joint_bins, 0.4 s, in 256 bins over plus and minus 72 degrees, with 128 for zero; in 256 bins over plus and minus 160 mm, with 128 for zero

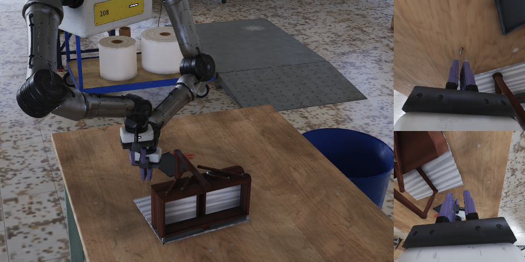R joints 56 39 -108 116 47 -70 -58, 319 -149 213, 0 1 -100, -55 -84 -1, 20. L joints 21 12 -92 82 22 -71 29, 214 -12 43, 0 1 -100, 83 56 0, 8. Torso joints 600. Base. Camera 1549 -1258 1174, -59 66 -46, 74 67 2

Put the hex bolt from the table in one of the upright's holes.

128 128 128 128 128 128 128 55 128 128 128 127 128 128 128 25 128 128 128 128
